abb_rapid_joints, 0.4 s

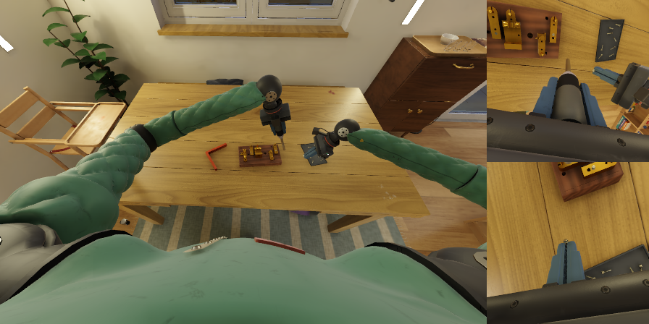R joints 37 66 -60 116 -95 62 -50, 606 -295 99, 0 47 -88, 100 0 0, 2. L joints 56 21 -67 113 66 -89 81, 630 -136 242, 0 -35 -94, 0 -94 35, 31. Torso joints 778. Camera 133 -4 763, 54 3 -84, 4 -100 0
T_ROB_R: MoveAbsJ [37.3,65.9,-59.9,116.3,-95.4,62.0,-50.0], vmax, fine, tool0;
T_ROB_R: g_MoveTo 1.5;
T_ROB_L: MoveAbsJ [56.5,21.3,-67.0,112.9,66.2,-89.1,80.9], vmax, fine, tool0;
T_ROB_L: g_MoveTo 30.7;
Set_torso [777.7];

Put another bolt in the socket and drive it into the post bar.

T_ROB_R: MoveAbsJ [33.4,67.4,-57.6,119.0,-87.0,54.5,-54.0], vmax, fine, tool0;
T_ROB_R: g_MoveTo 0.0;
T_ROB_L: MoveAbsJ [43.9,28.9,-59.6,122.2,67.0,-68.9,75.6], vmax, fine, tool0;
T_ROB_L: g_MoveTo 21.1;
